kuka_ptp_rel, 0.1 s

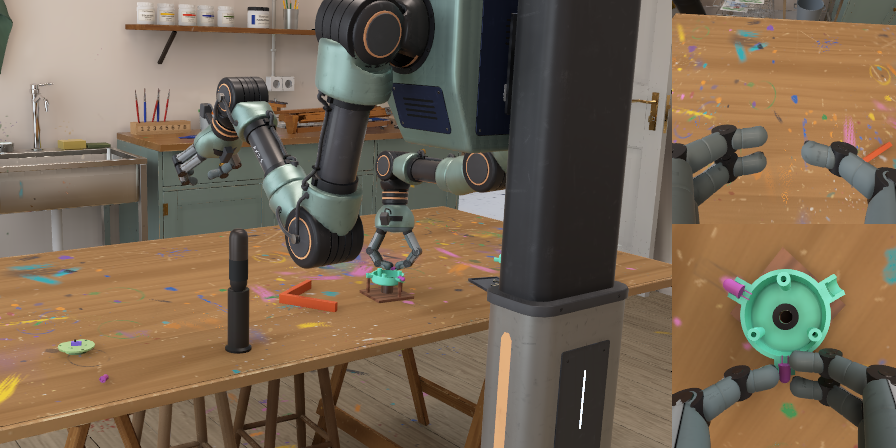R joints 34 2 54 8 -97 -37, 551 -237 47, -16 10 -98, 80 59 -7, 7, tips 0 -13 129, 12 12 131, -12 12 130. L joints 10 -1 123 -1 -88 89, 575 233 286, 71 -1 -71, -1 -100 0, 26, tips 0 22 130, 12 -21 131, -12 -21 130. Torso joints 781. Base. Camera -900 967 553, 79 -57 -21, -58 -82 3

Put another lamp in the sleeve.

R: PTP_REL {A1 -0.04, A2 0.04, A3 0.14, A4 0.03, A5 -0.10, A6 -0.01}
R: GRIP(13.1)
R: SET_thumb({thumb_x 0.0, thumb_y -1.3, thumb_z 0.0})
R: SET_index({index_x 0.0, index_y 1.2, index_z 0.0})
R: SET_middle({middle_x 0.0, middle_y 1.2, middle_z 0.0})
L: GRIP(26.0)
